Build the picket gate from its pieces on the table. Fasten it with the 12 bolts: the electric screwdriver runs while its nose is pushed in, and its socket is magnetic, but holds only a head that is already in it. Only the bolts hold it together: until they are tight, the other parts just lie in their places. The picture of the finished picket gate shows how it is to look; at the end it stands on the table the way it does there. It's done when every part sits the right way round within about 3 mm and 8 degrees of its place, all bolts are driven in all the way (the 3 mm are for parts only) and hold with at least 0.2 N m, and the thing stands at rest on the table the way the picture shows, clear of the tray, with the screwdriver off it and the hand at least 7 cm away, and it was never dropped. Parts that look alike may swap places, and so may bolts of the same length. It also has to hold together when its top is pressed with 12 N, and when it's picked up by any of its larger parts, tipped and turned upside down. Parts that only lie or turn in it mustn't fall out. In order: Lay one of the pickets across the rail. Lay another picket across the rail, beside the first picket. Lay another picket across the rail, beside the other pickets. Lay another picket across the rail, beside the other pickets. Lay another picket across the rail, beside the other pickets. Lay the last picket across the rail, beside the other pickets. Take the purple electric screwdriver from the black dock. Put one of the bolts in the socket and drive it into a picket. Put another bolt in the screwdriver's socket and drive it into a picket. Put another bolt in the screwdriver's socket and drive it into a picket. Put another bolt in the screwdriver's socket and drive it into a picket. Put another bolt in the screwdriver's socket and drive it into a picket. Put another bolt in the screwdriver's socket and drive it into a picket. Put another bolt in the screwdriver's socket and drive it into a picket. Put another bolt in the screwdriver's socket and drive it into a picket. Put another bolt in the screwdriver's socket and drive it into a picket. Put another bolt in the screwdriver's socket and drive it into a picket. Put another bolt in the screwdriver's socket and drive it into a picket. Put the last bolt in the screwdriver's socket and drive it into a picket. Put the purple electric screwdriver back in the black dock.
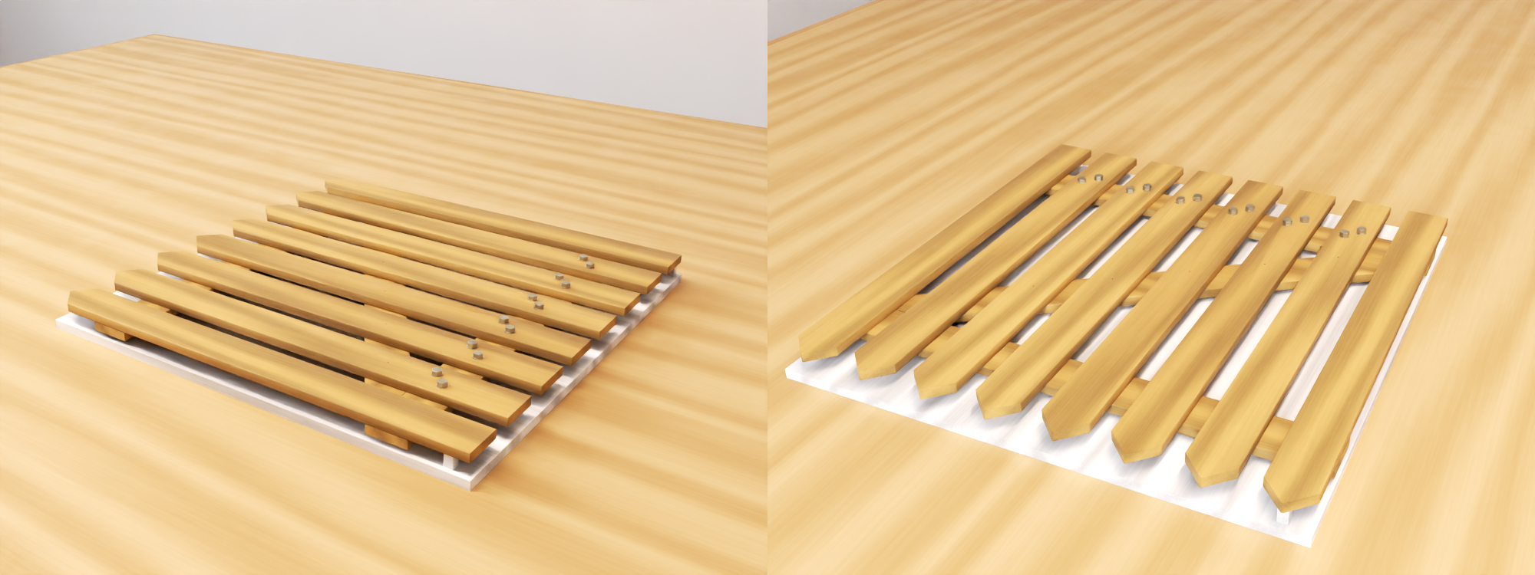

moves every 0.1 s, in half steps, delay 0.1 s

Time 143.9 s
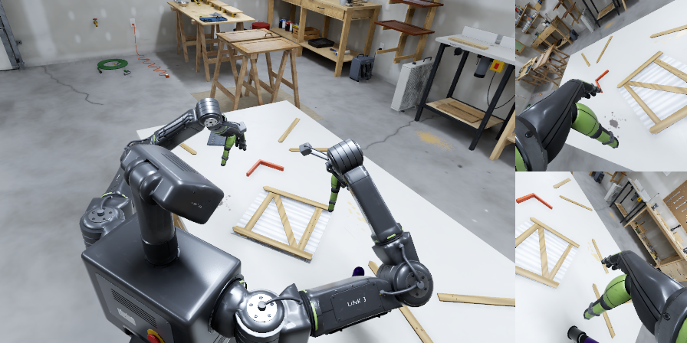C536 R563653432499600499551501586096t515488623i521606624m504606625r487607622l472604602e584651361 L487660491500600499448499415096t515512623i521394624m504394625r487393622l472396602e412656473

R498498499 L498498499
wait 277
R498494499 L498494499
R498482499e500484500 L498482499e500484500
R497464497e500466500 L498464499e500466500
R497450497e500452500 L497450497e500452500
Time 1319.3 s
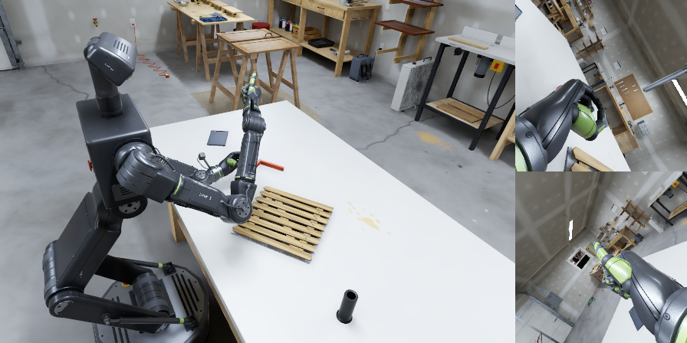C536 R487626558430489571571485568000t566595579i522535564m506532558r488529553l473535568e490684450 L500701548596476489489501401000t518460606i519448608m506456569r490459562l478460555e385710559

R500508500498508499500
R502518501500514500500
R506528505501522498500
R509538508501530498500
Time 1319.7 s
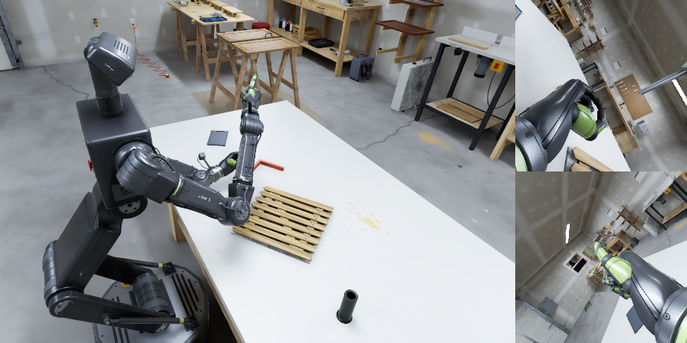C536 R488630559436489576576485563000t566595579i522535564m506532558r488529553l473535568e488687449 L500701548596476489489501401000t518460606i519448608m506456569r490459562l478460555e385710559

R509542508498534499500
R508542506498534499500
R508540506500534500500
R507536504500528500500
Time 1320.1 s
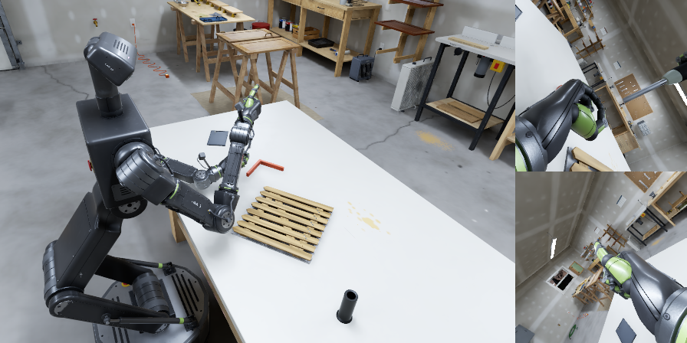C536 R492639561456489589589484542000t566595579i522535564m506532558r488529553l473535568e475698453 L500701548596476489489501401000t518460606i519448608m506456569r490459562l478460555e385710559

R506524502500518500500e457522511
R503512500500510500500e484508500
R498506499e501502496
R497502497
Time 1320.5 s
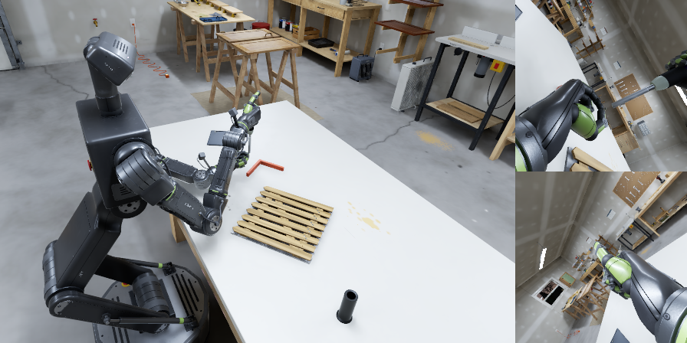C536 R493644562467488594594485531000t566595579i522535564m506532558r488529553l473535568e465704456 L500701549596476489489501401000t518460606i519448608m506456569r490459562l478460555e385710559

R497500497498500499500
hold
R498500499
R500500497
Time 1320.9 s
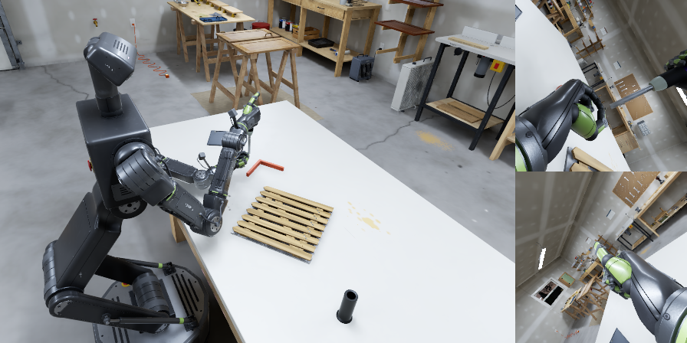C536 R493645562467489594594485531000t566595579i522535564m506532558r488529553l473535568e465704455 L500701548596476489489501401000t518460606i519448608m506456569r490459562l478460555e385711559

Re505498494
hold
hold
hold
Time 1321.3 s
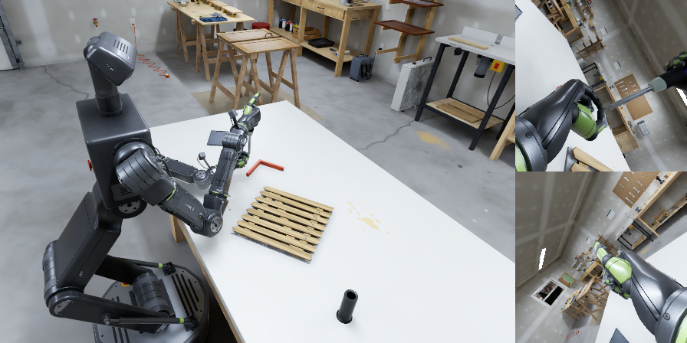C536 R493645562467489594594485531000t566595579i522535564m506532558r488529553l473535568e465704454 L500701548596476489489501401000t518460606i519448608m506456569r490459562l478460555e385710559

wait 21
R498498499
R496504499
R496506499
R496502499
hold
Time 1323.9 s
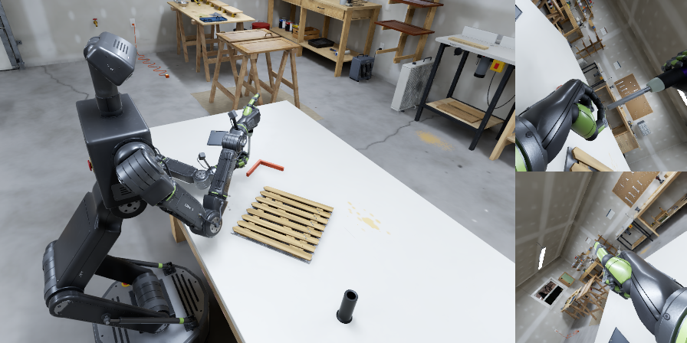C536 R493647562467489594594485531000t566595579i522535564m506532558r488529553l473535568e465704454 L500701548596476489489501401000t518460606i519448608m506456569r490459562l478460555e385710559

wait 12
R500500497
R501506498
R500508497
R498504499
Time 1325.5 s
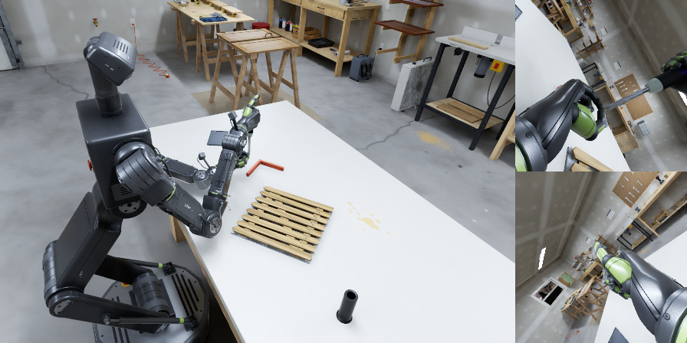C536 R493648562467489594594485531000t566595579i522535564m506532558r488529553l473535568e465705453 L500701548596476489489501401000t518460606i519448608m506456569r490459562l478460555e385710559

hold
L498496499
hold
R497496497
